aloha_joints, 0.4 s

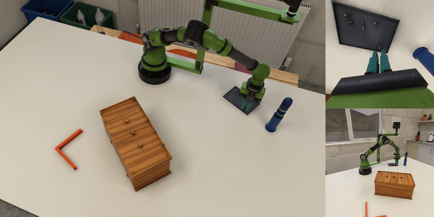R joints -55 48 41 89 -59 69 93, 76 476 41, 7 -1 -100, 4 100 0, 10. Camera 871 370 1014, -54 -20 -82, -36 93 1
[-0.962, 0.841, 0.722, 1.545, -1.032, 1.205, 1.620, 0.11]

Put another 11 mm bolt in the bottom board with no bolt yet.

[-0.967, 0.841, 0.720, 1.546, -1.029, 1.202, 1.627, 0.11]
